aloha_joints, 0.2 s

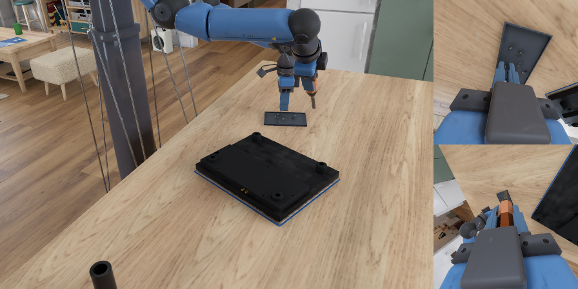R joints -18 30 62 36 -86 6, 564 79 238, -9 59 -80, 15 -79 -59, 31. L joints 9 -2 77 -1 -76 21, 400 271 41, 0 0 -100, 51 -86 0, 9. Torso joints 840. Base. Camera 923 -855 638, -51 69 -52, 82 58 -4
[0.164, -0.033, 1.348, -0.011, -1.322, 0.365, 0.10, -0.314, 0.518, 1.077, 0.631, -1.498, 0.111, 0.33, 0.840, 0.000, 0.000, 0.000]

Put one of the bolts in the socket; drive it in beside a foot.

[0.163, -0.033, 1.349, -0.011, -1.322, 0.366, 0.10, -0.338, 0.529, 1.045, 0.652, -1.479, 0.128, 0.00, 0.840, 0.000, 0.000, 0.000]
